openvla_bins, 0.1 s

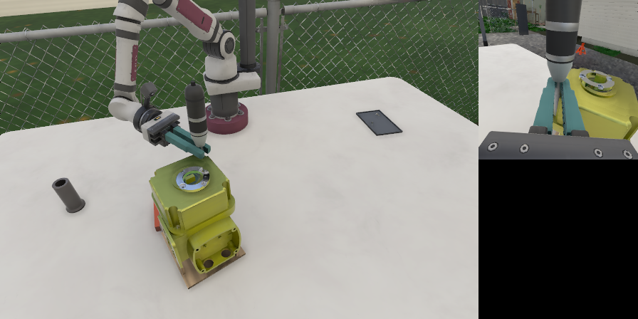R -79 -20 569, 82 45 -34, -56 55 -62, 10. Camera 561, -4 -76 -65

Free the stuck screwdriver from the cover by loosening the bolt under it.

128 128 129 127 121 121 0
